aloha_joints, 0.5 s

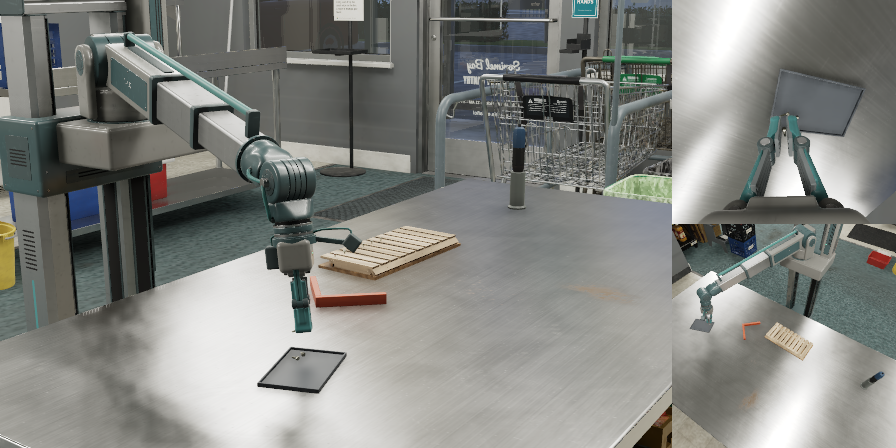R joints 22 80 162 162 -1 -69 123, 802 -310 56, 17 -8 -98, 56 -81 16, 6. Torso joints 690. Base. Camera 1687 -1411 578, -58 78 -25, 81 59 -1
[0.389, 1.390, 0.162, 0.162, -0.009, -1.203, 2.147, 0.06, 0.690, 0.000, 0.000, 0.000]

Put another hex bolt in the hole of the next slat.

[0.292, 1.363, 0.115, 0.115, -0.044, -1.017, 1.529, 0.06, 0.690, 0.000, 0.000, 0.000]
